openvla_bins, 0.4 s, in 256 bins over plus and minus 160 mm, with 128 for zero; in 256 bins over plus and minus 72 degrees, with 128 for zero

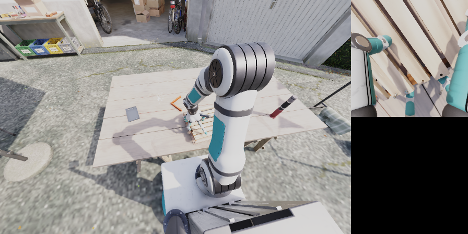R 144 40 861, 23 51 83, -94 35 5, 105, tips 0 -58 146, 113 -37 129, 35 50 146, -35 51 146, -113 -37 129. Base. Head -11 55. Camera 1573, 0 -58 -82

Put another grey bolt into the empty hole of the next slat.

120 127 123 128 128 128 156 128 128 128 128 128 128 128 128 128 128 128 128 128 128 128 128 128 128 128 128
